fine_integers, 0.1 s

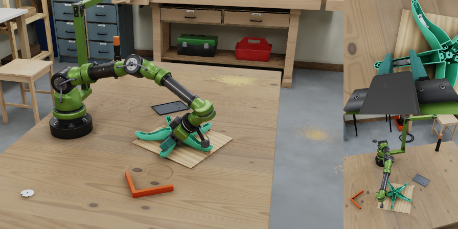R 429 -98 51, -65 17 -74, 11 99 13, 38. Camera 788 -1380 809, -23 87 -44, 97 25 -1
42891,-9757,5120,-815,-24077,-2051,3831

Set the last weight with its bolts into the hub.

42892,-9771,4919,-812,-24078,-2051,3437
